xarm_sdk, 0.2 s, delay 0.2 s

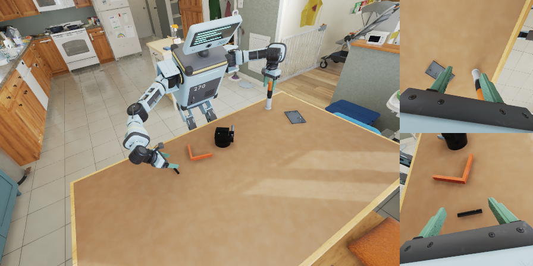R 514 -480 845, -6 70 -71, 100 9 0, 92. L 447 284 1009, 0 0 -100, -100 1 0, 60. Base. Camera 1265 -639 1617, -70 33 -63, 50 86 -11
right.set_servo_cartesian([513.6, -479.7, 844.6, 179.8, -44.8, 95.4])
right.set_gripper_position(712)
left.set_servo_cartesian([447.0, 283.7, 1009.0, 179.8, -0.1, -90.6])
left.set_gripper_position(466)
base.move(0.0, 0.0, 0.0)

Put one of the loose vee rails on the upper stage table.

right.set_servo_cartesian([510.5, -478.9, 808.0, 179.8, -44.8, 94.9])
base.move(0.0, 0.1, 0.0)
